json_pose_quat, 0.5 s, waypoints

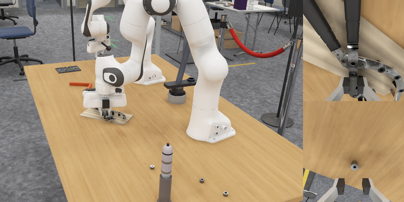R 205 -791 812, 0 0 -100, 87 50 0, 30. L 428 76 793, 2 2 -100, -98 21 -2, 13. Camera 856 1509 1522, -39 -83 -41, -91 41 4
{"right": {"position": [0.205, -0.791, 0.812], "rotation": [0.000, -0.501, -0.866, 0.000], "gripper": 0.030}, "left": {"position": [0.428, 0.076, 0.793], "rotation": [0.016, -0.630, 0.776, 0.001], "gripper": 0.013}}

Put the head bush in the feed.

{"right": {"position": [0.203, -0.782, 0.796], "gripper": 0.033}, "left": {"position": [0.428, 0.076, 0.792], "rotation": [0.016, -0.630, 0.776, 0.002], "gripper": 0.000}}
